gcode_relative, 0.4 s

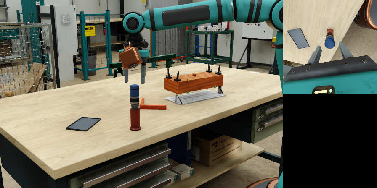R 502 518 208, 0 2 -100, -77 -64 -1, 58. Camera -587 1229 505, 80 -54 -26, -57 -82 -2

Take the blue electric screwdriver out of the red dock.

G91 G1 X0.1 Y-0.6 Z-47.9 A0.0 B0.0 C0.0 S57.2
